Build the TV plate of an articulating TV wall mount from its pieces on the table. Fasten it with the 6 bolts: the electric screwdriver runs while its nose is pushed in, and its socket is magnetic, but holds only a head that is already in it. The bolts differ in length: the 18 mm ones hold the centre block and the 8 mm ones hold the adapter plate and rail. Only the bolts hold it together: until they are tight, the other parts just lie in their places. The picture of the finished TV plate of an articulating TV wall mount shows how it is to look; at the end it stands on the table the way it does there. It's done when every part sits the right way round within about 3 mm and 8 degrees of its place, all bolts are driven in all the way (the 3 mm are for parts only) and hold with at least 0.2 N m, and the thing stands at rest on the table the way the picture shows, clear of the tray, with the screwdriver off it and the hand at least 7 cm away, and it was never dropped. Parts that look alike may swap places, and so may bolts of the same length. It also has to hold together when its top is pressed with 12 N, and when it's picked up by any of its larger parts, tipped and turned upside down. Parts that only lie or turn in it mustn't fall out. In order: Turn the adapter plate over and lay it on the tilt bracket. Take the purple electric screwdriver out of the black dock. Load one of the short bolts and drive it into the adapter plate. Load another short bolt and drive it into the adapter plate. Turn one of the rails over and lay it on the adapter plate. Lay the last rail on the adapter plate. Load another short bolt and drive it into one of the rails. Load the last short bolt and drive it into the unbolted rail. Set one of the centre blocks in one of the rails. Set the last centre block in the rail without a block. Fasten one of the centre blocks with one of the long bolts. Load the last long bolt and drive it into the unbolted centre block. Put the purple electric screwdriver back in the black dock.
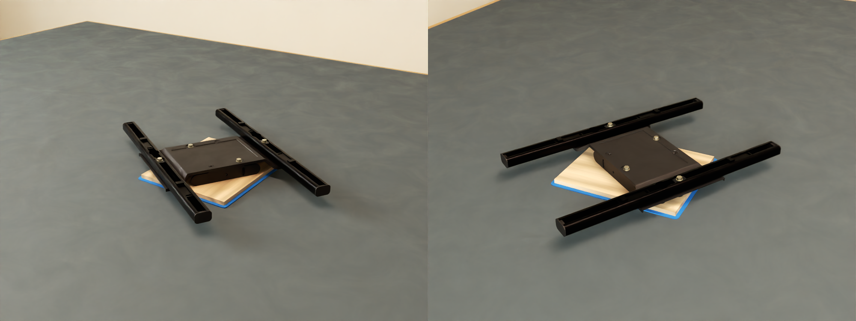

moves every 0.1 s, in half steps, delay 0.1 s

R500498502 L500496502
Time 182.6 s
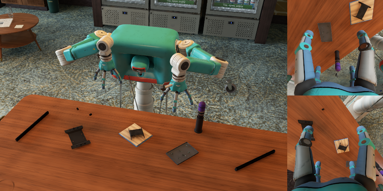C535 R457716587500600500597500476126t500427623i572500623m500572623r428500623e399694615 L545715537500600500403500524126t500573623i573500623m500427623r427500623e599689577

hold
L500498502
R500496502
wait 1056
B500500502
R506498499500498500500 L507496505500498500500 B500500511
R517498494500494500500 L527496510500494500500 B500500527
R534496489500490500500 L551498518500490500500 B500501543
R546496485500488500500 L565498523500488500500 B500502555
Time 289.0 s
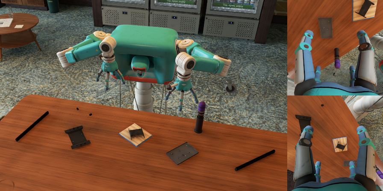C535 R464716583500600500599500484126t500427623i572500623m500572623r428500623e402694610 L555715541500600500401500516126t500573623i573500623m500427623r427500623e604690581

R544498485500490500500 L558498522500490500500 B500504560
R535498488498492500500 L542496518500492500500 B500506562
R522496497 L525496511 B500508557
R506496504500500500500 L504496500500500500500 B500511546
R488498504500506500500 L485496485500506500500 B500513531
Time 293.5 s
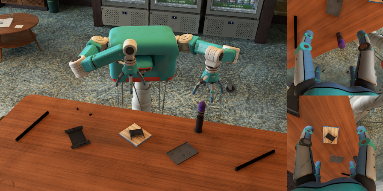C535 R488716577500600500600500508126t500427623i572500623m500572623r428500623e423693584 L587715557500600500400500493126t500573623i573500623m500427623r427500623e624690612

hold
hold
hold
hold
hold
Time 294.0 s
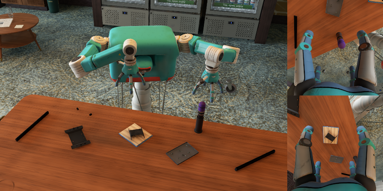C535 R488716577500600500600500508126t500427623i572500623m500572623r428500623e423693584 L587715557500600500400500493126t500573623i573500623m500427623r427500623e624690612

Ri504500498r496500498
Ri511500494r489500494
Ri517500490r483500490
Ri516500491r484500491
Ri512500492r488500492
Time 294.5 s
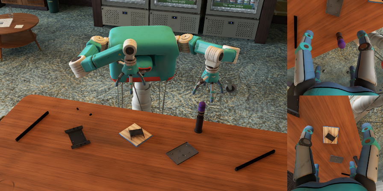C535 R488716577500600500600500508126t500427623i584500617m500572623r416500617e423693584 L587715557500600500400500493126t500573623i573500623m500427623r427500623e624690612

Ri508500494r492500494
Ri505500496r495500496
Ri502500498r498500498
Ri503500497r497500497
Ri502500498r498500498
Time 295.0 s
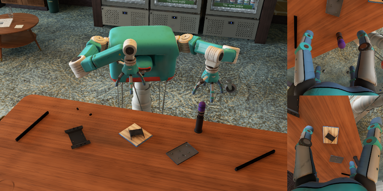C535 R488716577500600500600500508126t500427623i594500610m500572623r406500610e423693584 L587715557500600500400500493126t500573623i573500623m500427623r427500623e624690612

hold
hold
hold
hold
R492502501
R478510500500498500500e469494507
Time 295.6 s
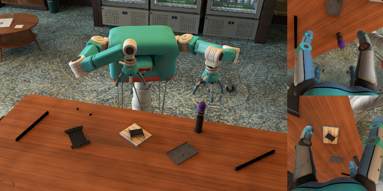C535 R488716577500600500600500508126t500427623i596500609m500572623r404500609e423693584 L587715557500600500400500493126t500573623i573500623m500427623r427500623e624690612

R458522498500494500500t500501500m500499500e442484514 Le500500500
R438534496498492500500e419478524
R424546493500490500500t500503501m500497501e410480533
R419542490500490500500t500501500m500499500e410484539
R416544492500490500500t500502501m500497501
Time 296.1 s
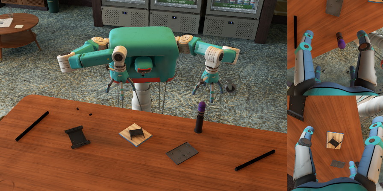C535 R473725575500600500599500515126t500429624i596500609m500571624r404500609e407690589 L587715556500600500400500493126t500573623i573500623m500427623r427500623e623690612

R416550492500488500500t500506502i498500502m500490503r502500502
R417550490500488500500t500512503i495500504m500482504r505500504
R416548492500490500500t500518503m500473504e433518546
R416548494500490500500i495500504m500479502r505500504
R416550496500488500500t500490497i504500497m500515496r496500497
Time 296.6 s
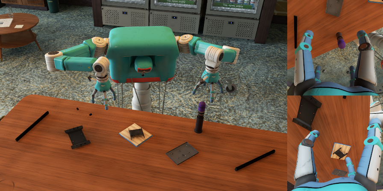C535 R452738572500600500597500524100t500441627i592500612m500554628r408500612e386694600 L587715556500600500400500493126t500573623i573500623m500427623r427500623e623690612

R418550494500490500500t500485496i505500496m500522495
R418548492500490500500
R416546494498490500500t500496498m500508497
R416544494498490502500
R416546492500488502500t500501500i501500499
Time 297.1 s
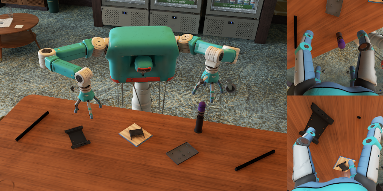C535 R427754570501600500594499535122t500432623i595500609m500567624r404500609e372698615 L587715557500600500400500493126t500573623i573500623m500427623r427500623e624690612

R416546492500488500500
R422548492500490500500m500499500
R436552496500492500500
R458552498
R482544500e498508502
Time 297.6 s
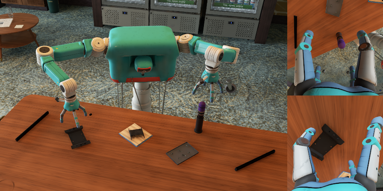C535 R407768568501600501590499543120t500433623i595500610m500566624r404500609e366700625 L587715557500600500400500493126t500573623i573500623m500427623r427500623e624690612

R496530502
R500510500
hold
hold
R502496502500498500500
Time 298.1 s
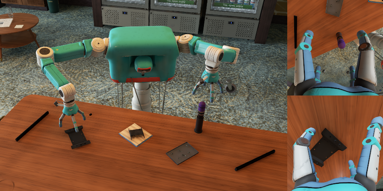C535 R406774567501600500590499543120t500433623i595500610m500566624r404500609e366702625 L587715557500600500400500493126t500573623i573500623m500427623r427500623e624690612

hold
hold
hold
hold
hold
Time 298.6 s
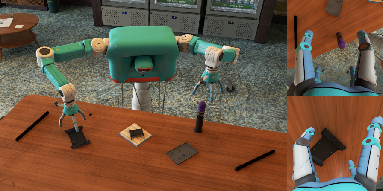C535 R406774567501600500590499544120t500433623i595500610m500566624r404500609e366702625 L587715557500600500400500493126t500573623i573500623m500427623r427500623e624690612

hold
hold
hold
hold
hold
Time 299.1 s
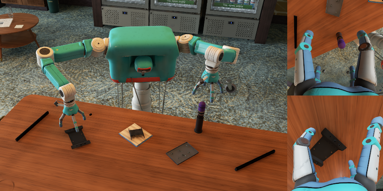C535 R406774567501600500590499544120t500433623i595500610m500566624r404500609e366702625 L587715557500600500400500493126t500573623i573500623m500427623r427500623e624690612

hold
hold
hold
hold
hold
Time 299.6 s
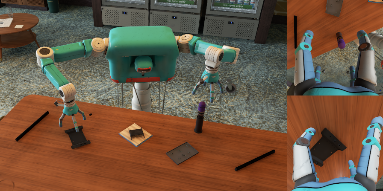C535 R406774567501600500590499544120t500433623i595500610m500566624r404500609e366702625 L587715557500600500400500493126t500573623i573500623m500427623r427500623e624690612

hold
hold
hold
hold
R500500502
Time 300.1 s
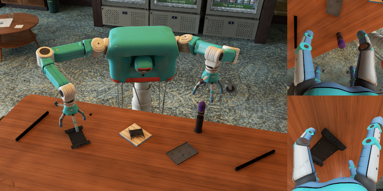C535 R406774567501600500590499544120t500433623i595500610m500566624r404500609e366702625 L587715557500600500400500493126t500573623i573500623m500427623r427500623e624690612

R498512502
R498524500
R498536500
R498540500
R498532500
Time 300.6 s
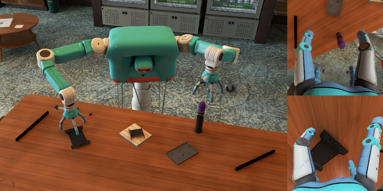C535 R405781567500600501590499544120t500433623i595500610m500566624r404500609e366705624 L587715557500600500400500493126t500573623i573500623m500427623r427500623e624690612

R500520502498502502500
R500508502
R500500502500500500500
hold
hold
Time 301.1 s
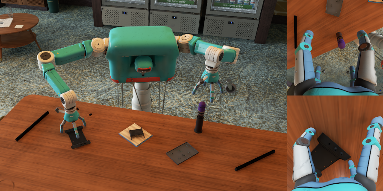C535 R405786567500600500590500543120t500433623i595500610m500566624r404500609e367708623 L587715557500600500400500493126t500573623i573500623m500427623r427500623e624690612

hold
hold
hold
hold
hold
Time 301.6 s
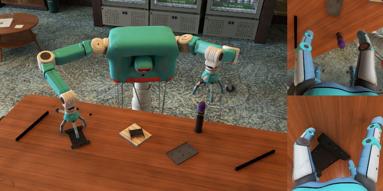C535 R405785567500600500590500543120t500433623i595500610m500566624r404500609e367708623 L587715557500600500400500493126t500573623i573500623m500427623r427500623e624690612

R500498502
R500502502
R500504502
R500502502
R500502502
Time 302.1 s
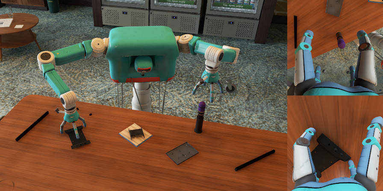C535 R405786567500600500590500543120t500433623i595500610m500566624r404500609e367708623 L587715557500600500400500493126t500573623i573500623m500427623r427500623e624690612

R500502500
R500502500
R500502502
R500498502
hold
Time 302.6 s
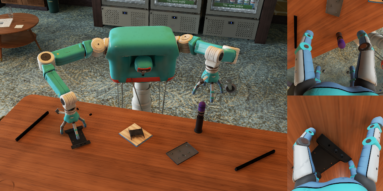C535 R405787567500600500590500543120t500433623i595500610m500566623r404500609e367709623 L587715557500600500400500493126t500573623i573500623m500427623r427500623e624690612

hold
hold
hold
hold
Rt500501499m500501499
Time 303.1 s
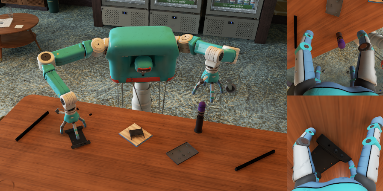C535 R405787567500600500590500543120t500433623i595500610m500567623r404500609e367709623 L587715557500600500400500493126t500573623i573500623m500427623r427500623e624690612

hold
hold
hold
R500494502
R500492502t500500501m500500501
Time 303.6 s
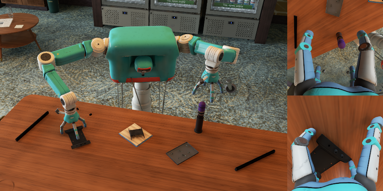C535 R405788567500600500590500543120t500434622i595500610m500567623r404500609e367709623 L587715557500600500400500493126t500573623i573500623m500427623r427500623e624690612

R500492500
hold
Rm500499500
hold
hold
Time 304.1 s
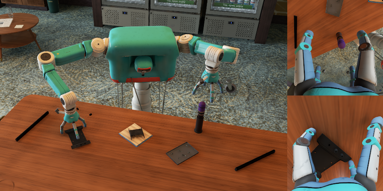C535 R405787567500600500590500543120t500434623i595500610m500567623r404500609e367708623 L587715557500600500400500493126t500573623i573500623m500427623r427500623e624690612

R500496502
hold
hold
hold
R500494502
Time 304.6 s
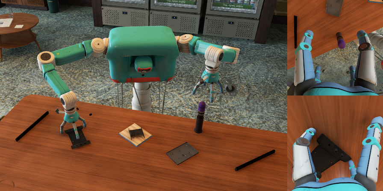C535 R405787567500600500590500543119t500434623i595500610m500566623r404500609e367708623 L587715557500600500400500493126t500573623i573500623m500427623r427500623e624690612

hold
hold
hold
hold
hold
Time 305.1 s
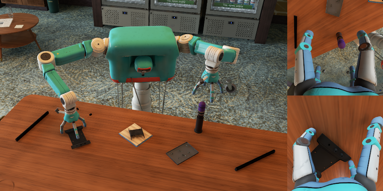C535 R405787567500600500590500543119t500434623i595500610m500566623r404500609e367708623 L587715557500600500400500493126t500573623i573500623m500427623r427500623e624690612

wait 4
Rt500505500m500495500
hold
Rm500495500
Rt500502500m500495500
Rt500502500m500495500
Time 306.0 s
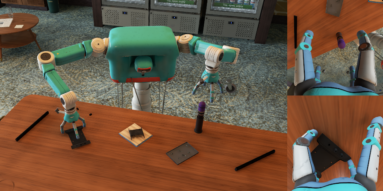C535 R405787567500600500590500543109t500439623i595500610m500561623r404500609e367708623 L587715557500600500400500493126t500573623i573500623m500427623r427500623e624690612

Rt500502500m500495500
Rt500503500m500499500
Rt500503500m500501500
Rt500503500m500501500
Rt500499500m500498500
Rt500503500i500500499m500492501r501500500
Rt500505501i497500502m500489501r504500503
Ri495500504r505500504
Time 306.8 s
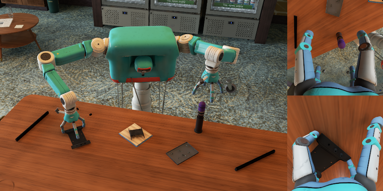C535 R405787567500600500590500543102t500442623i595500610m500558623r405500609e367708623 L587715557500600500400500493126t500573623i573500623m500427623r427500623e624690612

Rt500506500i496500503m500490500r505500504
Ri498500502r505500504
Rr505500504
Rr506500504
Ri499500500r506500504
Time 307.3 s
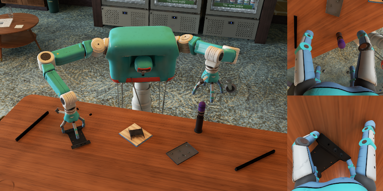C535 R405787567500600500590500543100t500443623i587500616m500556623r411500615e367708623 L587715557500600500400500493126t500573623i573500623m500427623r427500623e624690612

Ri499500500
Ri498500501r504500502
Ri495500503
R500494502r502500501
R502476500r502500501
R502454496i497500501
